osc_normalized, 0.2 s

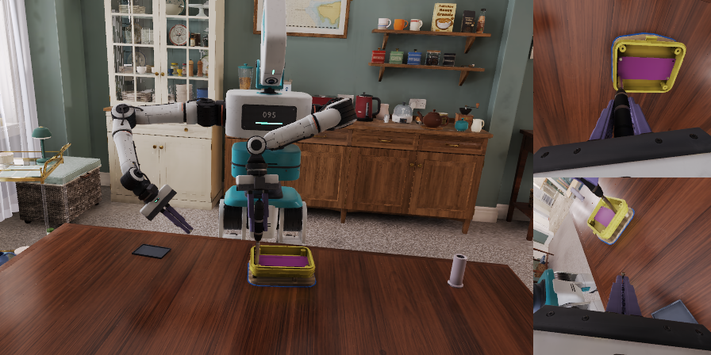R 342 -276 96, -1 72 -69, 47 -61 -64, 3. L 495 -33 176, 33 6 -94, -18 98 0, 30. Base. Camera 1744 -78 718, -96 5 -29, 4 100 4

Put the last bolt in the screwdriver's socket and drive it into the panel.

[0.008, 0.129, 0.010, 0.183, -0.282, 0.227, 1.00, 0.000, 0.000, 0.000, 0.000, 0.000, 0.000, 1.00, 0.000, 0.000, 0.000]
